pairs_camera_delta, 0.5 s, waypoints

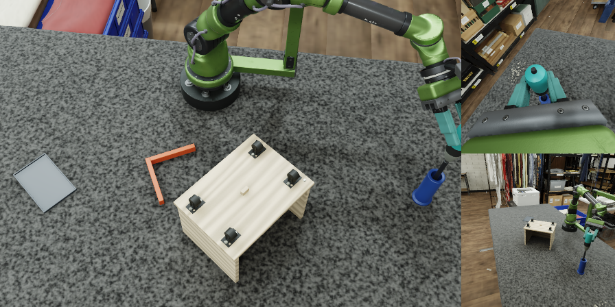R 466 -36 997, 37 93 9, -90 38 -22, 37. Camera 1108, -1 -53 -85

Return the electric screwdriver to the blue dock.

position x=+2 y=+41 z=+69 rotation rx=+0.0 ry=+0.1 rz=-0.1 grip=-9
